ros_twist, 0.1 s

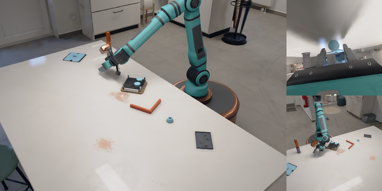R 772 -21 797, 46 -63 -62, 81 59 0, 55. Base. Camera 948 1628 1691, -22 -79 -57, -96 27 0

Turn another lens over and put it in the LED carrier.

twist: {linear: {x: 0.000, y: 0.000, z: 0.000}, angular: {x: 0.00, y: 0.00, z: 0.00}}
gripper: {position: 0.055}
cmd_vel: {linear: {x: 0.000, y: 0.000}, angular: {z: 0.00}}
